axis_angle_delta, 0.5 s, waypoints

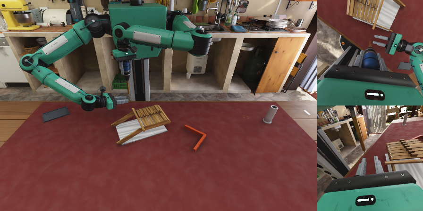R 340 -146 123, -27 93 -24, 96 28 -1, 24. L 320 -118 297, 0 -1 -100, 29 -96 1, 36. Base. Camera 1194 -165 700, -77 21 -60, 25 97 1

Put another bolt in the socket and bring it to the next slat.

right position: 6.4 9.2 0.8; rotation: -0.95 -0.23 -0.23 16.0; gripper: 3.0
left position: 4.1 8.9 -0.1; rotation: 0.82 0.23 0.53 0.1; gripper: 0.0
base: 0.0 0.0 0.0
